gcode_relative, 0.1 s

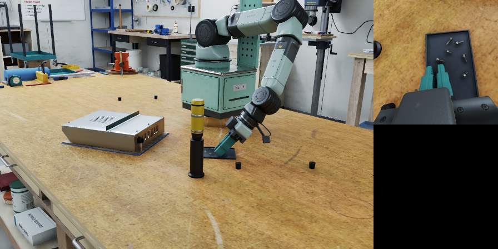R 280 315 782, 51 -40 -76, -61 -79 0, 10. Camera 1094 1133 1217, -61 -74 -29, -78 63 1

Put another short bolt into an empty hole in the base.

G91 G1 X0.1 Y0.7 Z-0.5 A0.0 B0.0 C0.0 S0.2
